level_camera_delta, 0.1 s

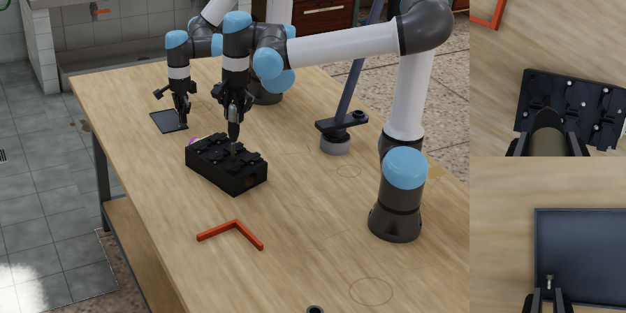R -160 1143 1968, 6 99 -13, -42 14 90, 10. L 15 937 1636, -1 100 -2, -80 0 59, 34. Camera 1946, 1 55 83, 100 -2 0

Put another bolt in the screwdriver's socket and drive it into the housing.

R500500500 L500506500500500500491
